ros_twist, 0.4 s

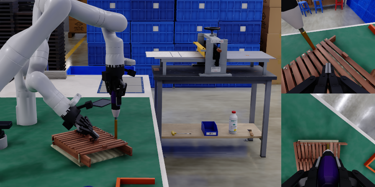R 517 -36 220, 1 0 -100, 57 -82 1, 34. L 427 -87 86, 71 0 -70, -9 -99 -9, 0. Camera 585 -1731 669, 2 97 -24, 100 -2 0

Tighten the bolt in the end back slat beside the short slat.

right_twist: {linear: {x: 0.000, y: 0.000, z: 0.018}, angular: {x: 0.00, y: 0.00, z: 0.00}}
right_gripper: {position: 0.024}
left_twist: {linear: {x: 0.000, y: 0.000, z: 0.000}, angular: {x: 0.00, y: 0.00, z: 0.00}}
left_gripper: {position: 0.000}
